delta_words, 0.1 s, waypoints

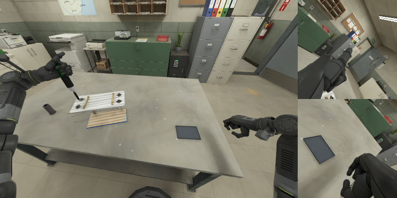R 422 472 280, 1 100 1, -35 -1 94, 3, tips 18 34 106, 18 60 108, 7 44 74, -10 40 66, -21 39 60. L -393 203 477, 100 0 -8, -8 11 -99, 0, tips 65 -95 80, 22 -33 65, 5 -36 72, -11 -33 71, -28 -43 75. Base. Head 7 38. Camera 1376, 0 65 76, 100 1 0

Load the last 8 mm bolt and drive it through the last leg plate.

R right 1 tipaway 0 close 1t499501500i500499500m500500500r500500500l500501499 L right 2 down 4 tipaway 0 open 1t499500500i500498497m500498495r500498496l500499499 B500500500 E502500
